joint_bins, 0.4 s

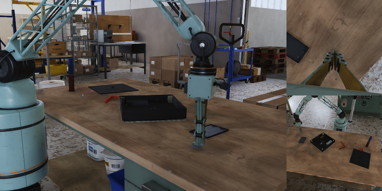R joints 60 45 94 0 41 1, 451 -720 39, -1 0 -100, -87 -49 1, 0. Torso joints 5. Base. Camera -323 -1336 419, 62 75 -22, 77 -64 0

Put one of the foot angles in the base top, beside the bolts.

128 122 126 128 136 128 0 128 128 128 128
